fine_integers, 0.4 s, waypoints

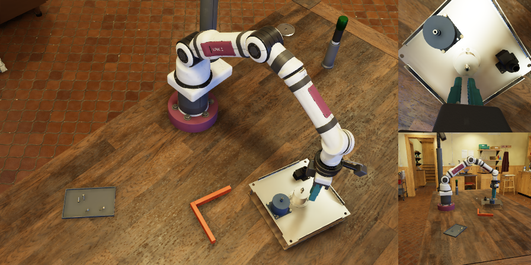R 494 -17 855, 0 0 -100, -47 88 0, 10. Camera 673 -657 1880, -42 44 -79, 70 71 2
49447,-1697,85537,7555,-30493,21,1010

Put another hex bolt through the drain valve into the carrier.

46825,-4383,89620,11256,-28871,727,1011
